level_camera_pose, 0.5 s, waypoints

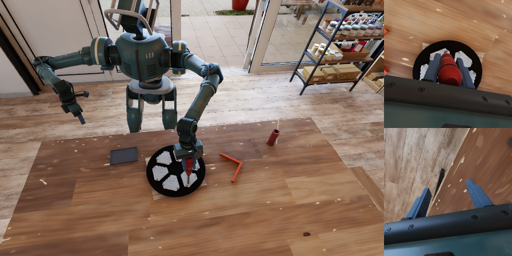R -584 829 775, 1 100 0, 74 0 -68, 70. L 18 771 453, 7 96 -25, -97 0 -26, 30. Base. Camera 983, 3 75 66, 100 -4 0
R354707444501600500574500432070 L505693363507596475403500474030 B500500500

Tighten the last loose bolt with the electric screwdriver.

L513692373506596474403500478000
